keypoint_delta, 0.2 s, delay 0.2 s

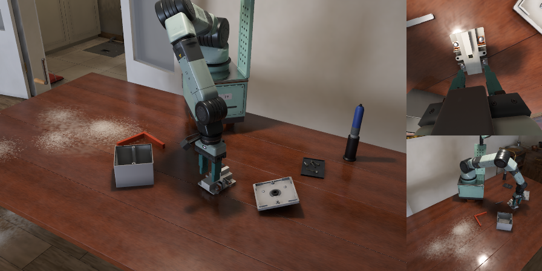R 26 758 1101, 0 100 0, 65 0 -76, 47. Camera 820, 0 49 87, 100 -1 0

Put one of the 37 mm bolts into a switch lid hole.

R506489500499499503498500502
